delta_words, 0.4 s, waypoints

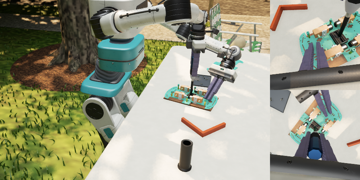R 274 509 1131, 0 100 -1, 2 -1 -100, 28. L 347 627 1091, -54 70 -47, -66 0 75, 9. Base. Camera 658, -1 47 88, 100 1 0

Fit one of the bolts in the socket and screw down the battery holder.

R right 3 close 10 L down 3 ccw 1 tipright 1 open 1 B500500500
